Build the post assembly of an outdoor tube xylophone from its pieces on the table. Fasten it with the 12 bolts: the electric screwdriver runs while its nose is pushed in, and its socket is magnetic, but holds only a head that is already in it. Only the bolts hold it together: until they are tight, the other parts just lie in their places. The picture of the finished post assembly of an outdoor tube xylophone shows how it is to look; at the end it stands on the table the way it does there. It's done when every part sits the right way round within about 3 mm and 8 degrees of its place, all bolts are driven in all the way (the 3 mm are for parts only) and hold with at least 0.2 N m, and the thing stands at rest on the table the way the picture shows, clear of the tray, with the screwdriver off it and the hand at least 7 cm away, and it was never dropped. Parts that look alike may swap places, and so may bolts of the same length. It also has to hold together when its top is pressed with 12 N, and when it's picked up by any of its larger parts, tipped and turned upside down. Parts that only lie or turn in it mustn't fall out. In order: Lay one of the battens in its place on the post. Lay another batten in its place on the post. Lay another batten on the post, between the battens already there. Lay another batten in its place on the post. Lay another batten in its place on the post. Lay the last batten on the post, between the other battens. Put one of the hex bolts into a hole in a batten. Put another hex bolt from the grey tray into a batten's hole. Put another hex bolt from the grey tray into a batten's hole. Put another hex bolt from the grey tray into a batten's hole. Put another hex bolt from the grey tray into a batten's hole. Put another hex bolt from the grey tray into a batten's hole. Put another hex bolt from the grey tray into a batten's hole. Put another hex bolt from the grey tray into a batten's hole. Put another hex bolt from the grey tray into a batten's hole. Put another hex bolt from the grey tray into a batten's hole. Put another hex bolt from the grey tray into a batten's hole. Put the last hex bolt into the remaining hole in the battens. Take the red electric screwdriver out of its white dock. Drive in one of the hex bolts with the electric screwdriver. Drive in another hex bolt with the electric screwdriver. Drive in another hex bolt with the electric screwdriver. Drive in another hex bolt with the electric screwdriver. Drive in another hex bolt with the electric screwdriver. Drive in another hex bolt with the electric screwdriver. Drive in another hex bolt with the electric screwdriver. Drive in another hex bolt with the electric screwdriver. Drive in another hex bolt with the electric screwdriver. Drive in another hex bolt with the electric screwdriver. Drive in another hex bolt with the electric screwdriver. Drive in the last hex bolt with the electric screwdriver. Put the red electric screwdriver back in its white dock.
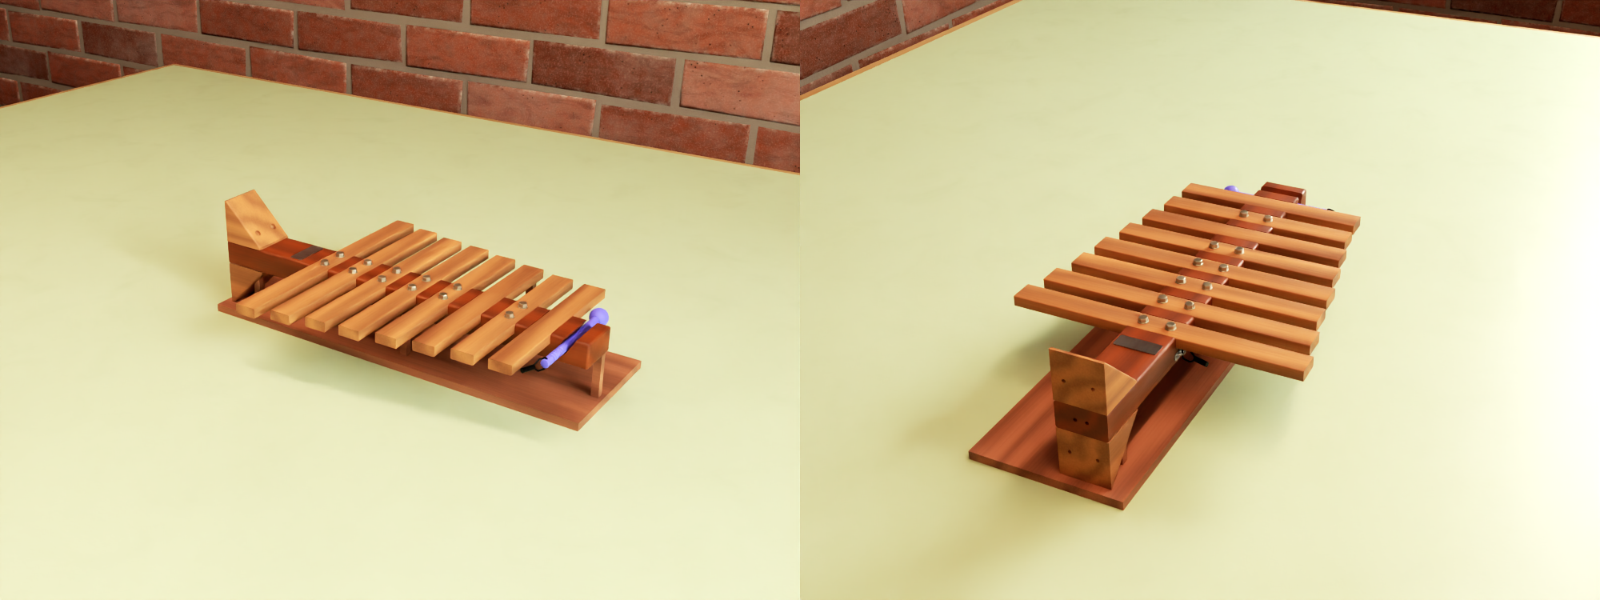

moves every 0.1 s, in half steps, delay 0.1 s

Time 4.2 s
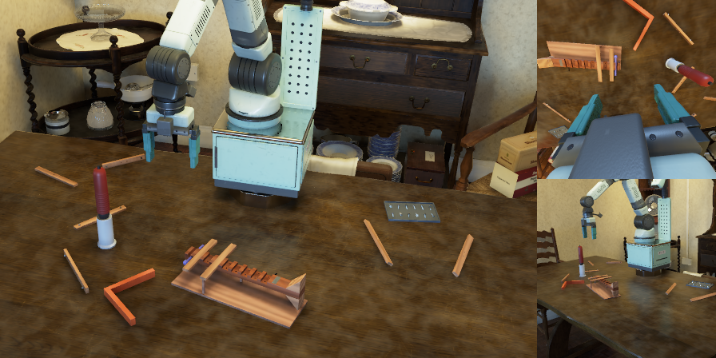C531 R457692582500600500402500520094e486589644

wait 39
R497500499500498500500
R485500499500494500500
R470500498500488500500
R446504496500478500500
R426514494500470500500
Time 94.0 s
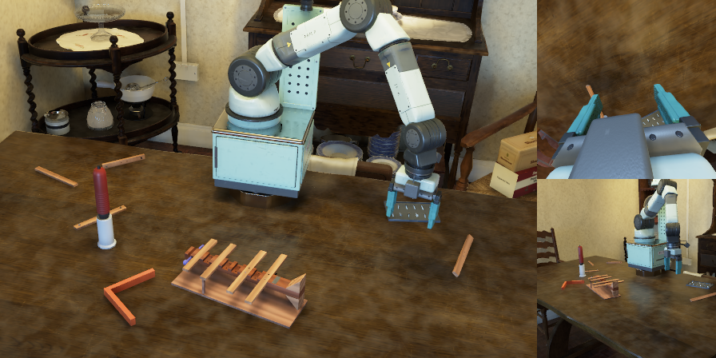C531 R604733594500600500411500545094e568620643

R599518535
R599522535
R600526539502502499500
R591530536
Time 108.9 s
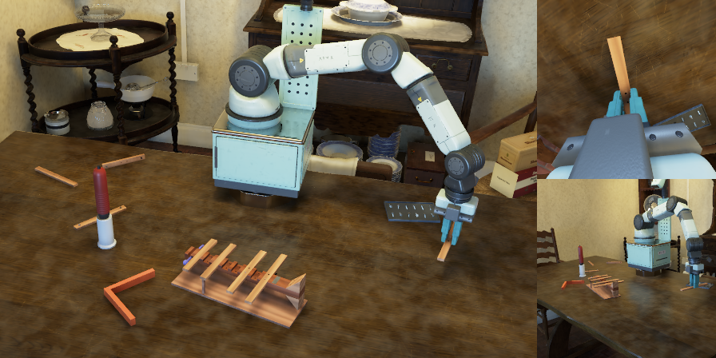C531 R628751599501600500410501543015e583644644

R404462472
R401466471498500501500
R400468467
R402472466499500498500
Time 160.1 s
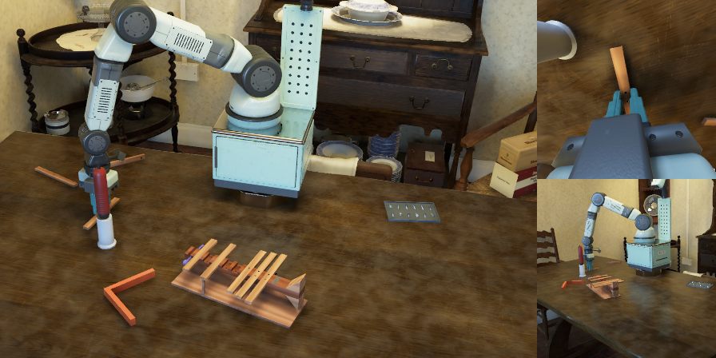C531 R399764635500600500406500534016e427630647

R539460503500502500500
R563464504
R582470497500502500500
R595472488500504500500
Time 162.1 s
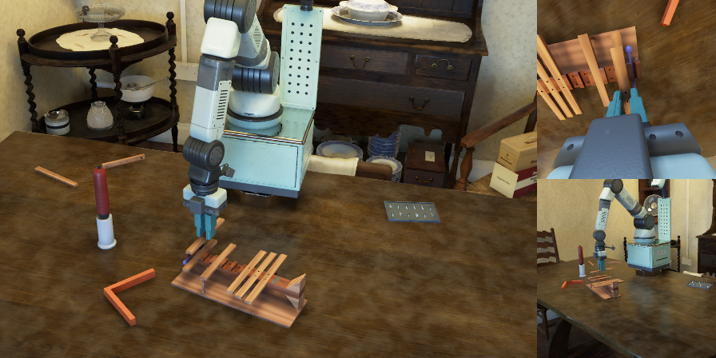C531 R477745583501600499410502543016e488610612

R560510435
R548516454499500496500
R530518471497500497500
R514514487
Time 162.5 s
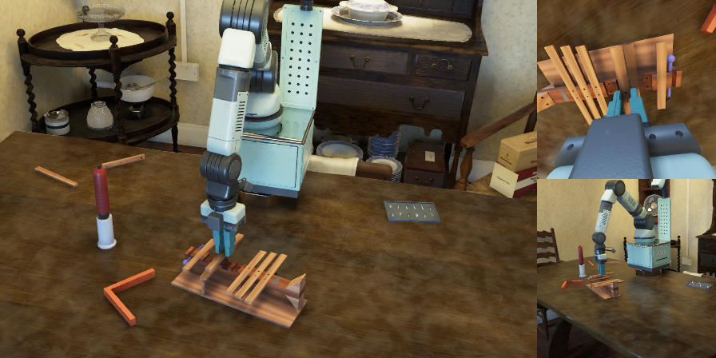C531 R489747571505600497410506544016e496614607

R503508497499500498500
hold
hold
hold
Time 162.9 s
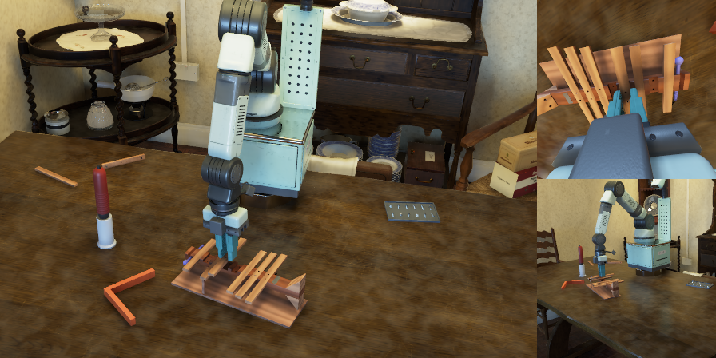C531 R490748570506600496410507544016e495616606

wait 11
R500502500
R502508499
R504514499
R504516499
R502516499
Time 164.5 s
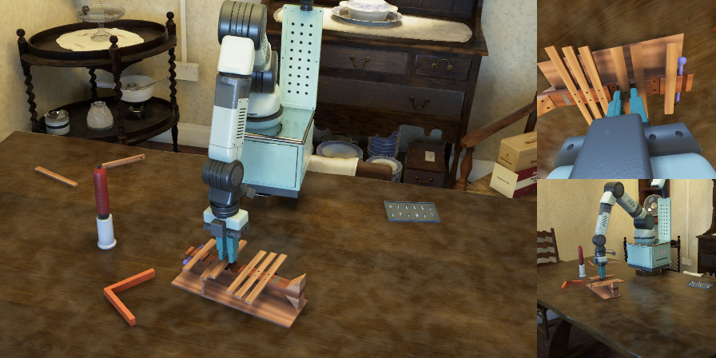C531 R491750570506600497410507544016e495617605

hold
hold
hold
hold
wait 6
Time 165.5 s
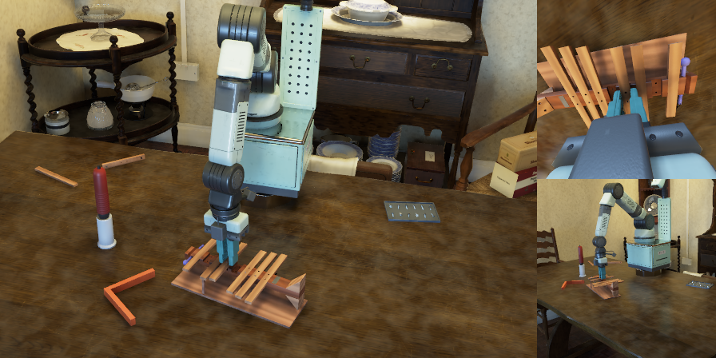C531 R491752570506600496410507544016e495619604

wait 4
R500502500
R499504498
R499506498
R499506498
hold
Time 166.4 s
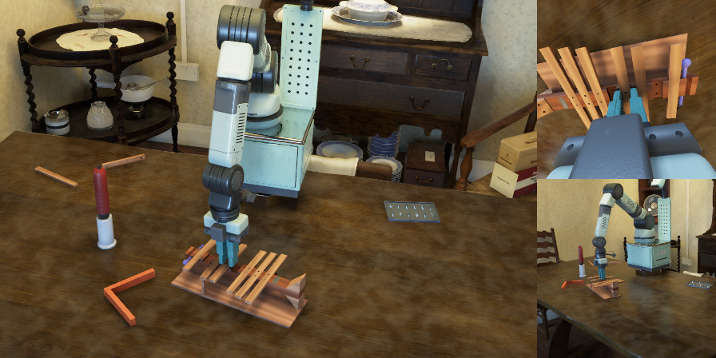C531 R491753569506600497410507544016e495619603

hold
R500502500
R498502501
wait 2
R498502501
hold
R498502501501500504500
R498504501502500506500
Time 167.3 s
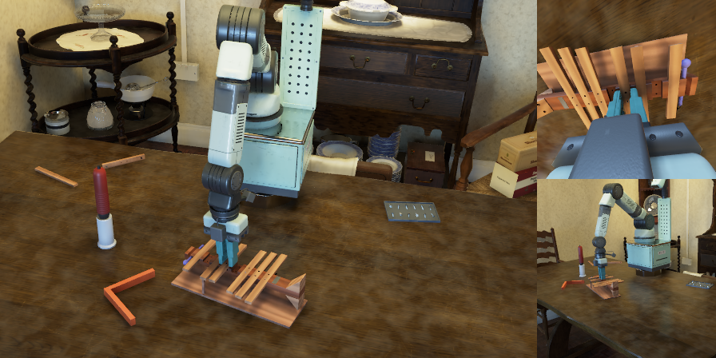C531 R490753569506600496410507544016e494619604

R500502500503498508500
R500502500502500506500
R500502500501500504500
hold
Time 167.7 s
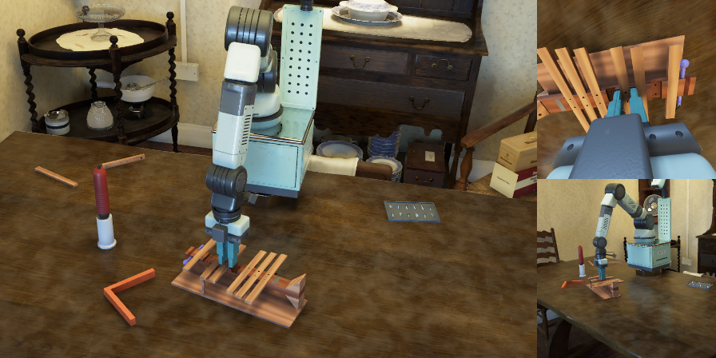C531 R490753569502600498410503543016e499620603

hold
hold
hold
hold
hold
hold
hold
R501502502
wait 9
R501500502
R503498501502500499515
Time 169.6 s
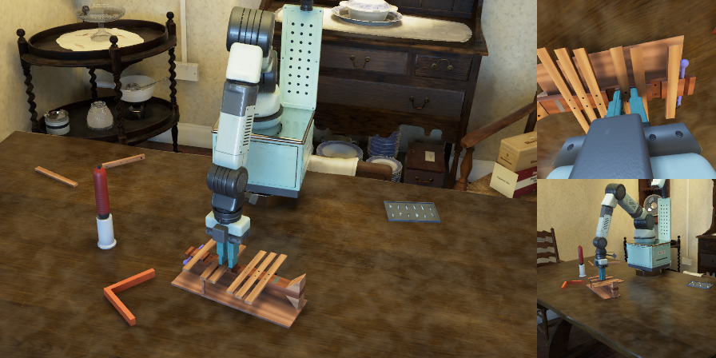C531 R490753569501600498410502543016e500620603

R502498499502500499505
R500498500500500500500
hold
hold
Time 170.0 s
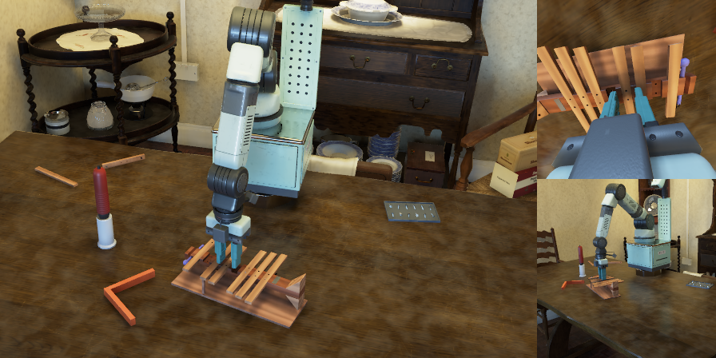C531 R491753570501600499410502543030e500620603

hold
hold
R499496498
R500492500500500500532
R501484504
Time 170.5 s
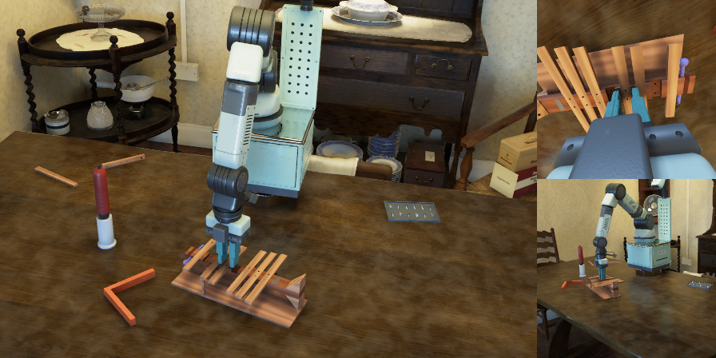C531 R490753570501600499410502543021e500620603

R503476508500500500539
R506470511
R508472512
R508476512
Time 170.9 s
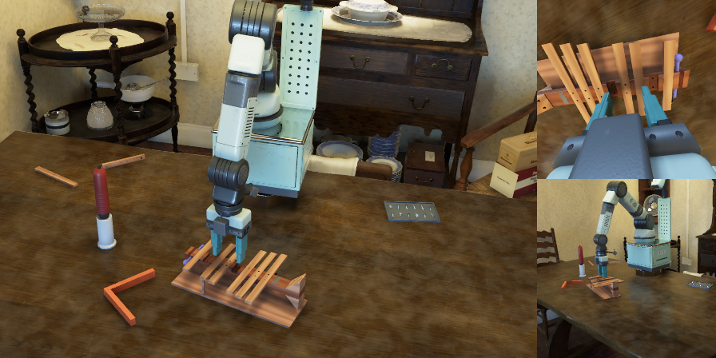C531 R491748571501600498410502543060e501616606

R506484511
R502492506
hold
hold
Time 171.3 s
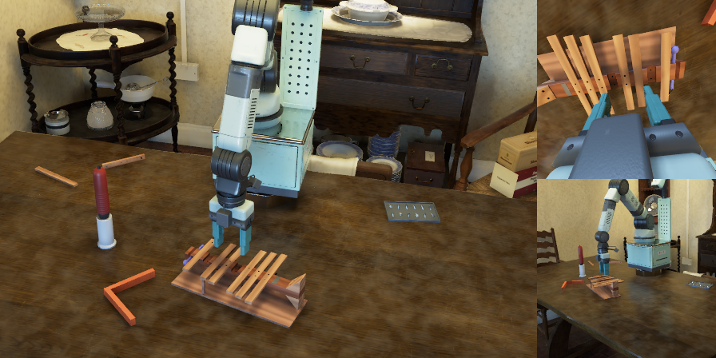C531 R492745573501600499410502543060e502613608

R500500500
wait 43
R495498504500500500504
R483494512500502500500
R465486527500504500508
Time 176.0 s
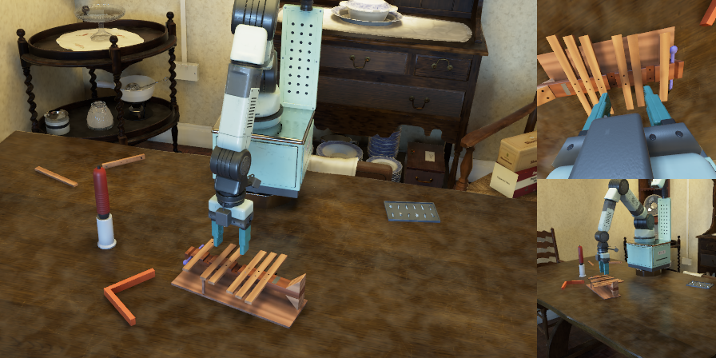C531 R491744574501600499410502543060e502612609

R445480542501508502500
R427480559503510501504
R421480572503512501500
R421482578500514500504
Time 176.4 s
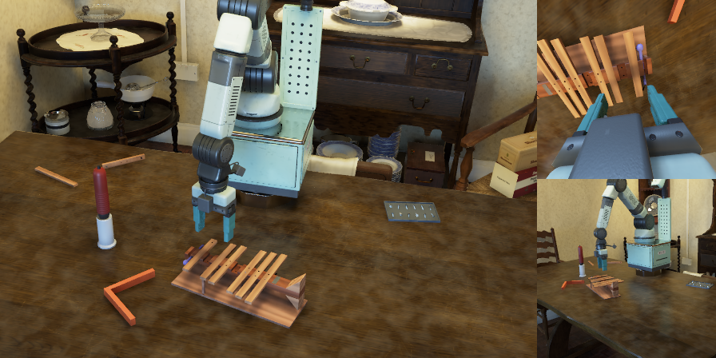C531 R479740584501600499413501549072e495608613

R424482579500512500500
R426484579503512501503
R430486579503510501500
R428490584501510502504
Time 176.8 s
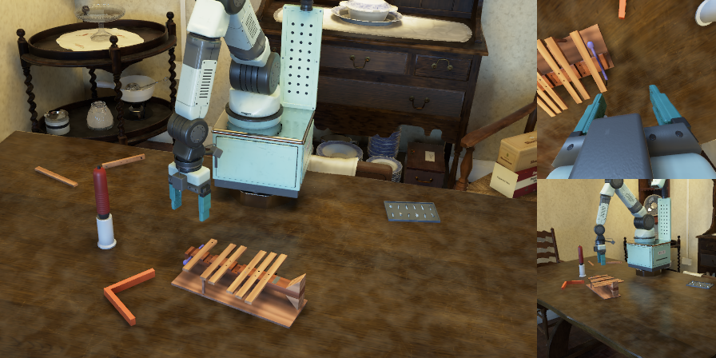C531 R463737600500600500417500556079e482602622

R427492589500510500500
R430494590502510499503
R434498591502510499500
R439500591501510502503
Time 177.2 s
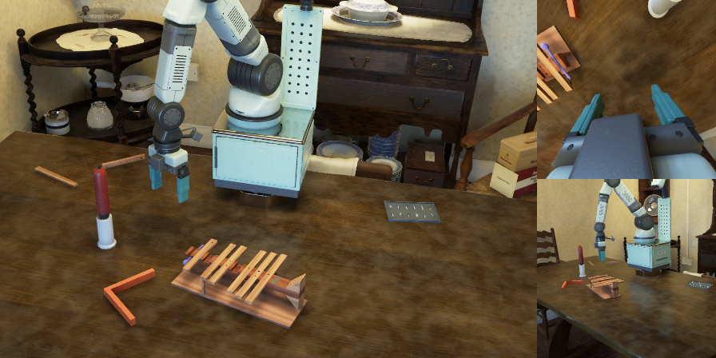C531 R448735619500600500422500562086e470599633

R439500593501510502500
R441500592500510500503
R440500595500510500500
R442500594501510502500
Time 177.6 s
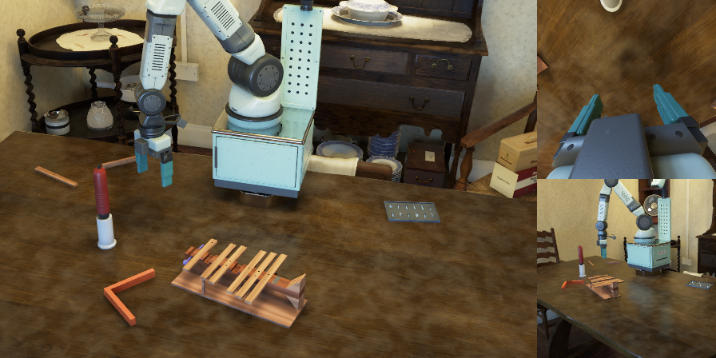C531 R435735638500600500426500568092e458598646

R442502594503510501500
R444506594502510499500
R444508596500510500500
R443510598500510500500
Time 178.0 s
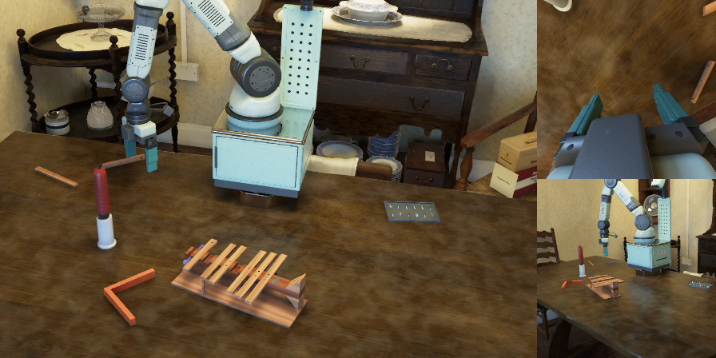C531 R423736658500600500431500573092e450599659

R445510593500510500500
R447512597501512502500
R451516595503512501500
R453518597502512499500
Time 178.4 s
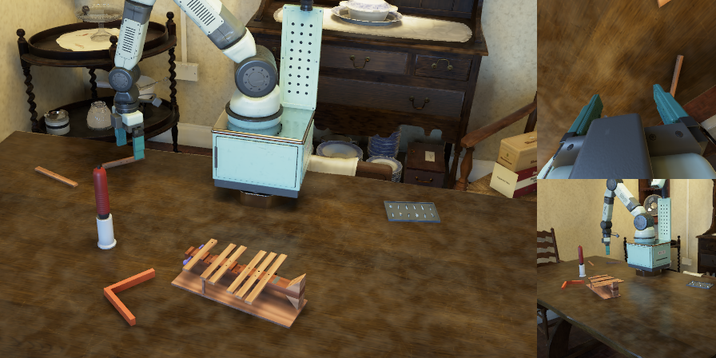C531 R411738679500600500437500578092e442603674

R458522599500512500500
R463524602500510500500
R470522597501508502500
R476520584501506502500
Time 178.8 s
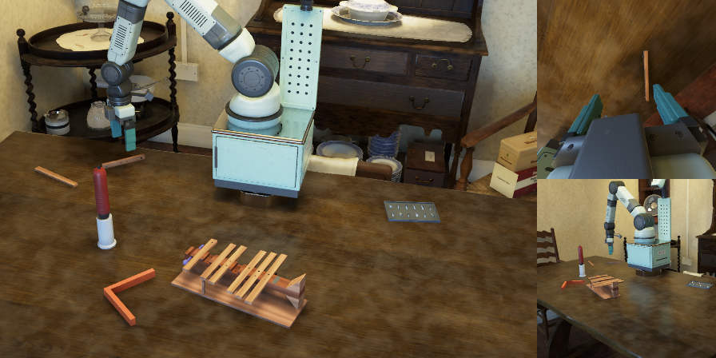C531 R403743700500600500444500583092e436609688

R485518560
R491512535502502499500
R497506516
R499502504
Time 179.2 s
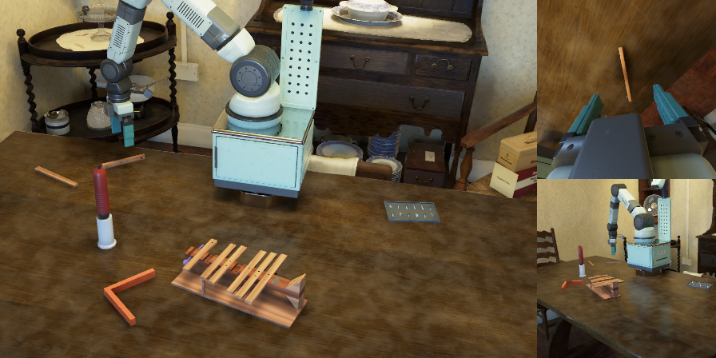C531 R400746711500600501446500584092e434614696

hold
hold
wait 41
R500500500500500500460
R500512500500500500460
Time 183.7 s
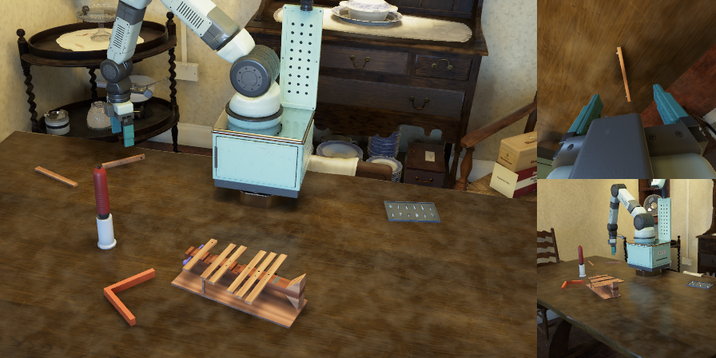C531 R400746711500600501446499584092e433614696

R499526498500502500460
R501546496500502500460
R501562496500502500461
R499566496
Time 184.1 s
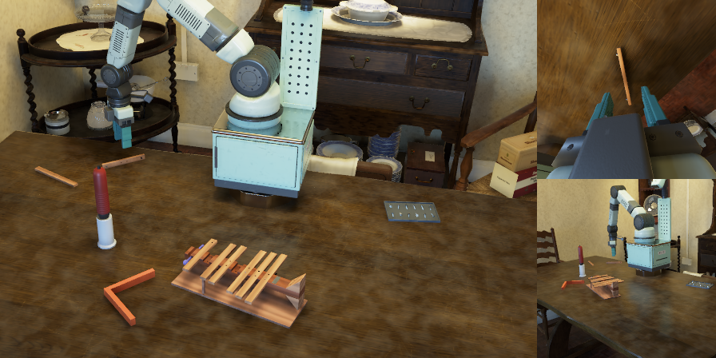C531 R400751711500600501446499584048e431618697

R496558495
R499542496
R499528498
R498516501
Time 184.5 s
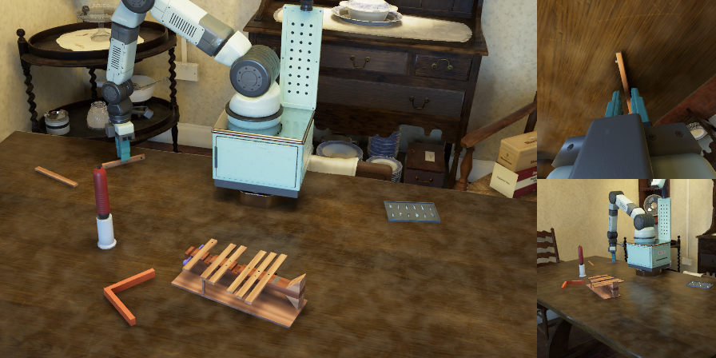C531 R400763710500600501447500585019e425628699

R500508500
hold
hold
hold
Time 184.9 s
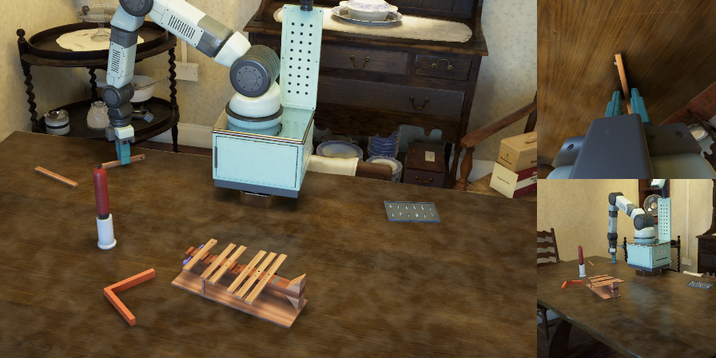C531 R400766710500600501447499585019e424630699

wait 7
R500500500500500500481
hold
hold
hold
hold
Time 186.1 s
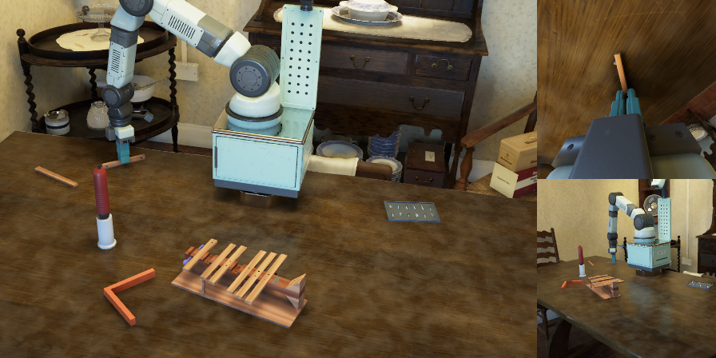C531 R400766710500600501447499585007e424629699

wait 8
R500500500503500503500
R497498499511500507500
R497498499522500514500
R499498498527500518500
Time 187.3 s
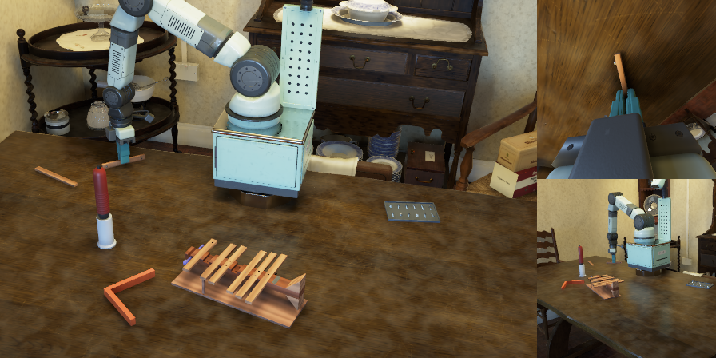C531 R400765710498600504447495585007e423629697

R501498497533500520500
R501498497538500523500
R501498497538500523500
R501500497537500521500
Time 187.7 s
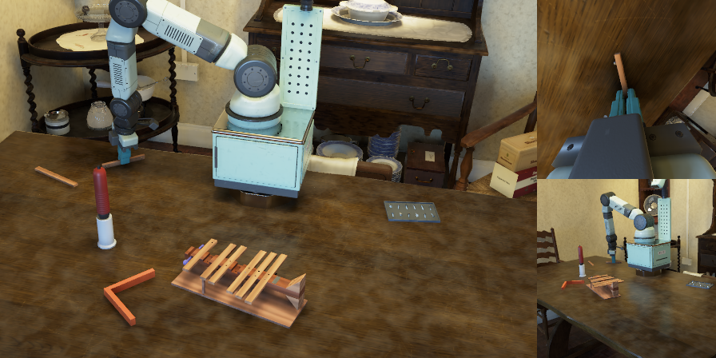C531 R400765709484595526450469581007e420631675

R501500497535500522500
R501500497533500520500
R501500497524500515500
R501502497518500511500
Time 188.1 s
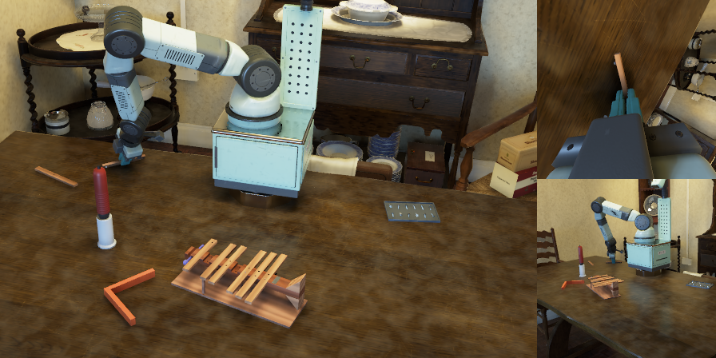C531 R400765709470582548457443570007e421642648

hold
hold
hold
R502500499500500500500
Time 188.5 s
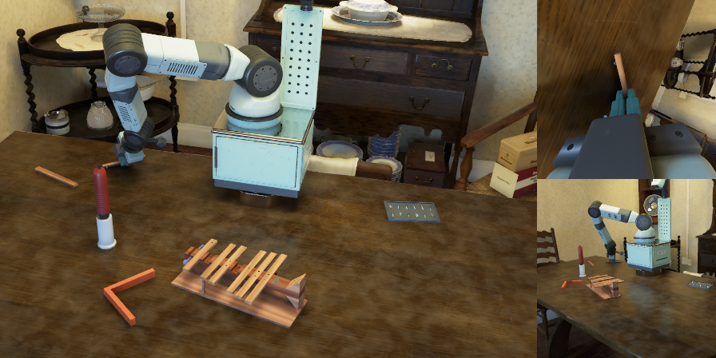C531 R400765709466576555459435565007e422647640

hold
hold
hold
R500500500500500500515
R500500500500500500509
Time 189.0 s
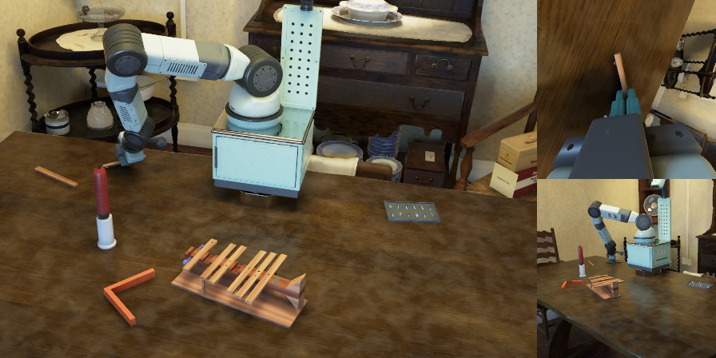C531 R400765709466576555460435565007e422647639

hold
hold
hold
R499498498
R501496497500500500506
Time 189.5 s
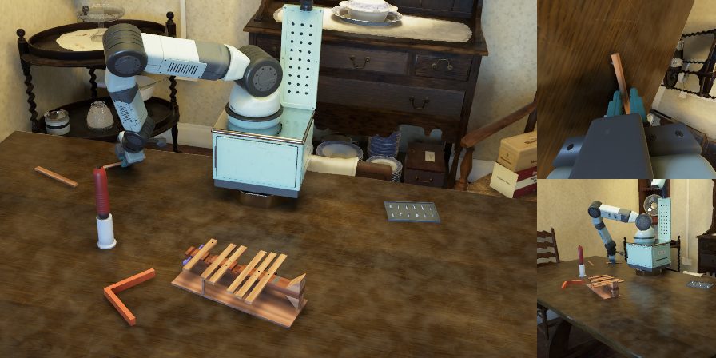C531 R400765709466576555460435565016e422647639

R501492497497500499500
R502490495494500496515
R501490497484500491500
R502492499471500483509
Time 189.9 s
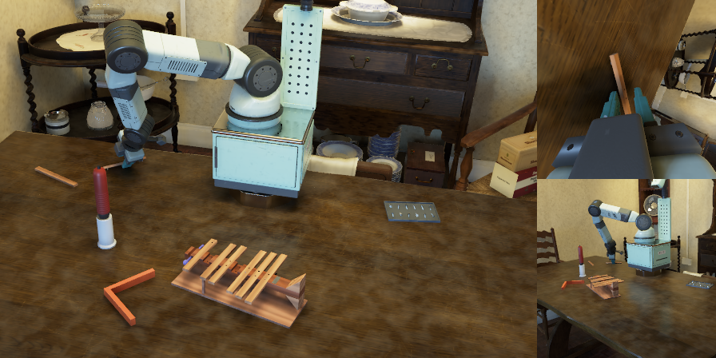C531 R400763708467578553459437566031e423645641

R499492504460502476500
R498494505453500470504
R496494508451500468500
R496490508452500470500
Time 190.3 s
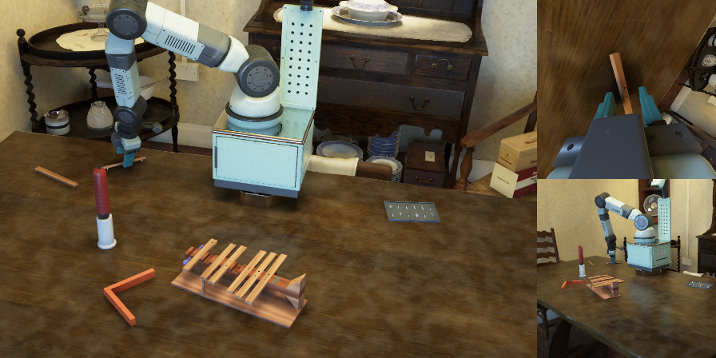C531 R401762708481593532451463579044e421630667

R498490505460500476500
R499492503471498483500
R499496503482500489500
R500498500
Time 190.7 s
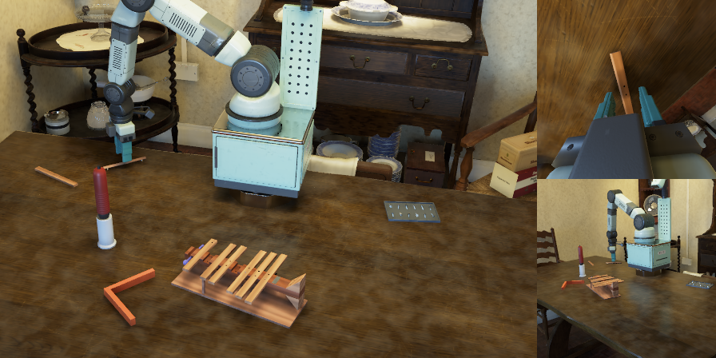C531 R400761709498600504447496585044e426625696

hold
hold
hold
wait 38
R500500500500500500463
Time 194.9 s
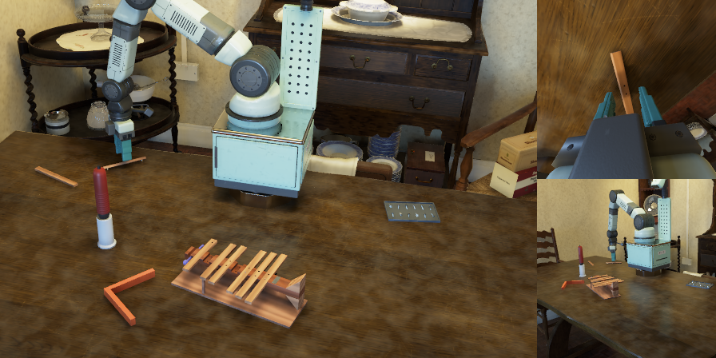C531 R400760709500600501447499585044e426625699

R500504500
R497508499
R497510499500498500500
R498510501
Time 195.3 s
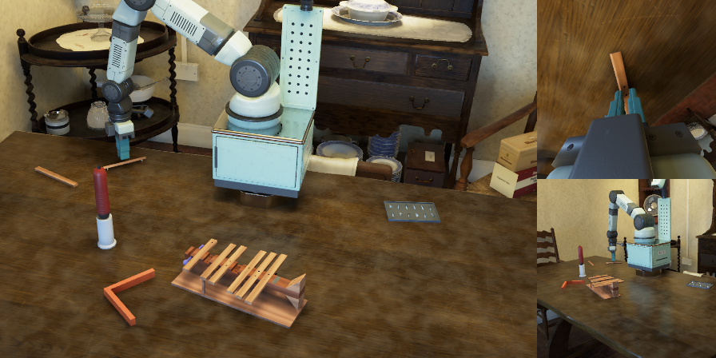C531 R400761709500600501447499585005e426626699

R500510500
R500508500
hold
R498502501
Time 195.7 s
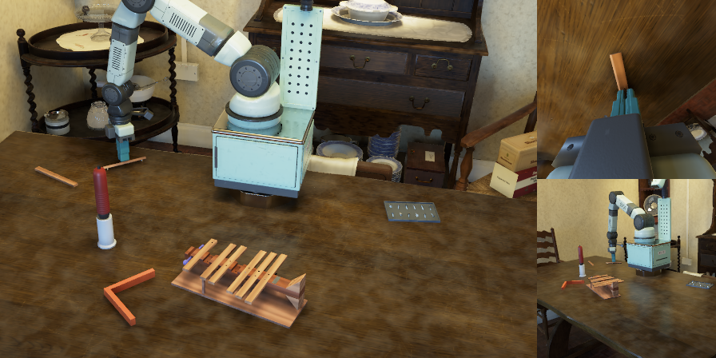C531 R400763709500600501447499584004e425627699

hold
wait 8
R502502499
R501504497
R503506497
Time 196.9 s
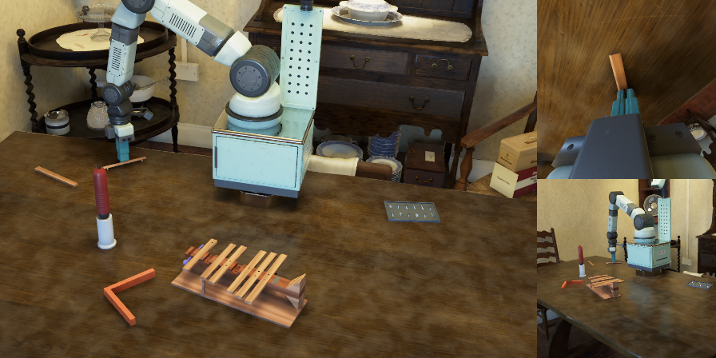C531 R400764709500600501447499585004e425628699

R502506495
R504506494
hold
R503506497
